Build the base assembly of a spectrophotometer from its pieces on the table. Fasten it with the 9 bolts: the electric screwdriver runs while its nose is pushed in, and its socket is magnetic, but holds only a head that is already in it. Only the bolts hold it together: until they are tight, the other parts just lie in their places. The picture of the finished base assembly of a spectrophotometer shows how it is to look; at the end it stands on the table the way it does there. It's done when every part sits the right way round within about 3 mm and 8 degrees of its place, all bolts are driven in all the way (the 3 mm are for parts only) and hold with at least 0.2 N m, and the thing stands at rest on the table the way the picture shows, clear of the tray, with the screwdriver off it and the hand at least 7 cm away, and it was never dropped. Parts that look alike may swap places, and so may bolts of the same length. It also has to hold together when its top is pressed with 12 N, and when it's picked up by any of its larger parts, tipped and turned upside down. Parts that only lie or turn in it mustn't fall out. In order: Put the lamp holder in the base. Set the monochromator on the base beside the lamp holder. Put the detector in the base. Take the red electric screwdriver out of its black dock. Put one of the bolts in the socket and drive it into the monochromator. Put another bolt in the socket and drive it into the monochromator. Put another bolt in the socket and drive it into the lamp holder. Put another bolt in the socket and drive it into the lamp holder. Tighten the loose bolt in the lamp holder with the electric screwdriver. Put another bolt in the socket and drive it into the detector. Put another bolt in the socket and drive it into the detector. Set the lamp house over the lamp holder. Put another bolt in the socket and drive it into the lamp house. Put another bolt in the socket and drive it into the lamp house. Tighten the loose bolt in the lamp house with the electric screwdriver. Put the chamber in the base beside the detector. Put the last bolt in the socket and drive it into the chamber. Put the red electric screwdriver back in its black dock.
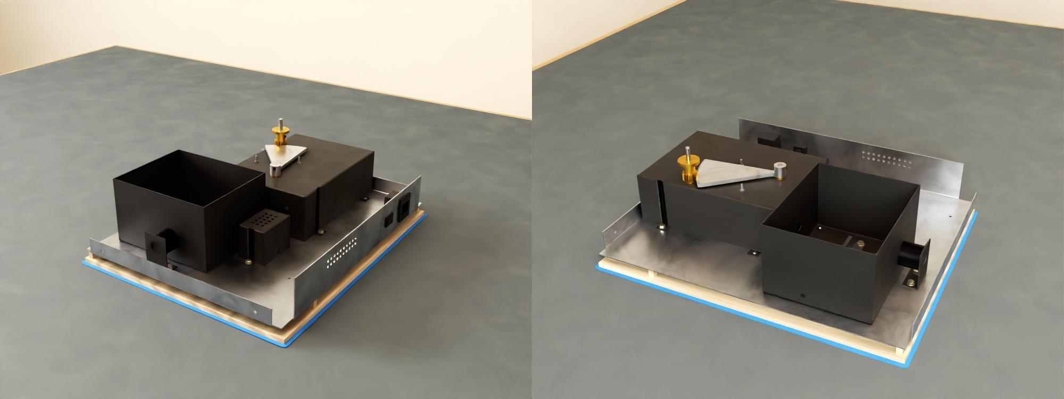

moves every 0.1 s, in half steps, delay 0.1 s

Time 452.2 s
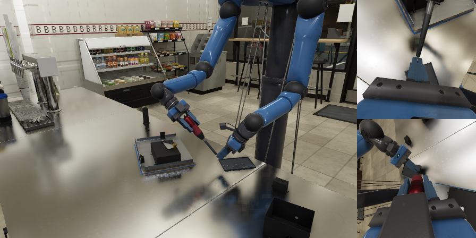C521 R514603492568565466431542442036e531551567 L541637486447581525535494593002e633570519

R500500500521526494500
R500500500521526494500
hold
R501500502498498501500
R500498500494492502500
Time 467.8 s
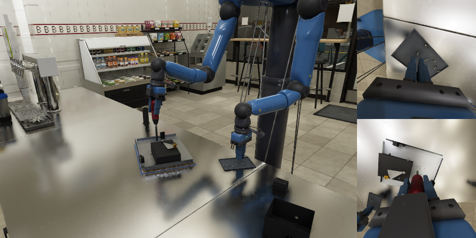C521 R465598529485598487435500576036e536560582 L566643492500600500425500434009e639570524

R496520511
R496514505
R498508501
R500504500
hold
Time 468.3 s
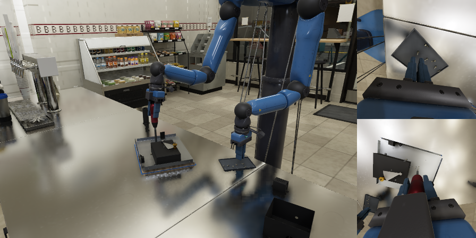C521 R464602531486598487435500576036e537560583 L566643492500600500425500434009e639570524

hold
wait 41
R498498501
R497500500
R497500500
R500500500
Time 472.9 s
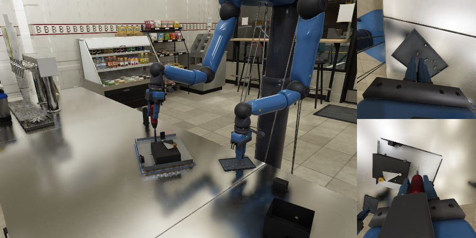C521 R463603531486598487435500576036e536560583 L566643492500600500425500434009e639570524

R500502500
R501502502
R501502502
R501504502
R500504500
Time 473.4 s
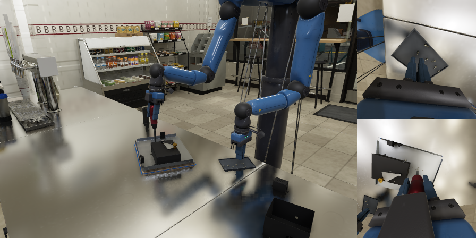C521 R463604531486598487435500576036e536560583 L566643492500600500425500434009e639570524

hold
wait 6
R500500500
R500496500
R500494500
R500492500
